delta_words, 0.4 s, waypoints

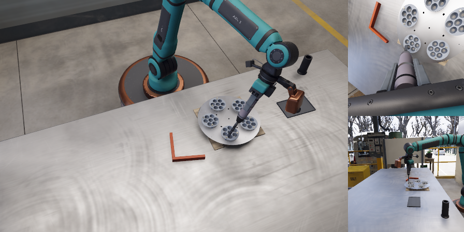R 280 848 731, -35 91 -21, 53 38 76, 32. Base. Camera 1046, 0 78 63, 100 0 0

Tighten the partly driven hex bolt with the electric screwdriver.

R left 5 up 25 near 2 tipaway 3 tipright 7 close 32 B500500500
